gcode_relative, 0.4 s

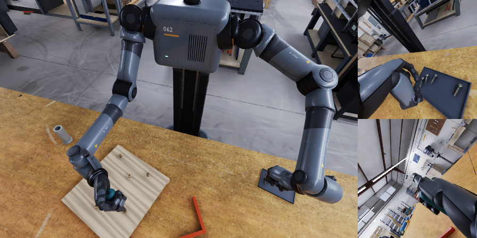R 657 -37 1006, -17 96 20, 98 16 8, 0, tips 69 94 78, 24 46 86, 6 42 81, -13 36 75. L 414 468 811, 3 5 -100, 72 69 6, 2, tips 17 -33 108, 25 -59 109, 6 -44 75, -13 -40 67. Base. Camera 780 136 1542, -63 -15 -76, -25 97 2

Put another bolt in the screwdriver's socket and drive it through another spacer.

T1 G91 G1 X0.4 Y-0.5 Z-0.3
T2 G91 G1 X-13.0 Y15.0 Z-14.5 A-2.6 B1.7 C6.0 S2.0
